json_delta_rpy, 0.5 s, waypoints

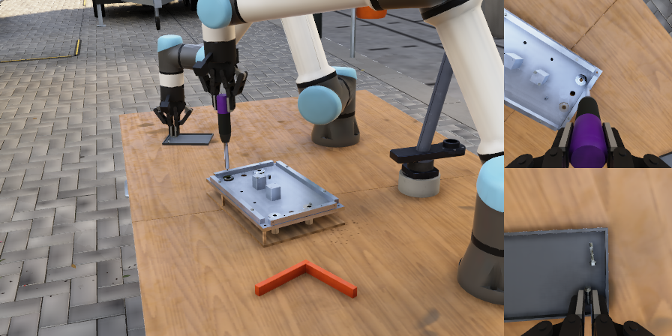R 541 -609 789, 3 -2 -100, 92 -39 4, 6. L 459 -141 1000, -2 -2 -100, 71 -71 0, 31. Camera 708 1235 1393, -21 -90 -38, -97 24 -4

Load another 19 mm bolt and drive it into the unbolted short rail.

{"right": {"position": {"x": 1.9, "y": 3.0, "z": -0.9}, "grip": 0.09}, "left": {"position": {"x": -0.4, "y": 0.3, "z": -4.8}, "rotation": {"roll": 0.0, "pitch": -0.1, "yaw": 0.0}, "grip": 0.00}}
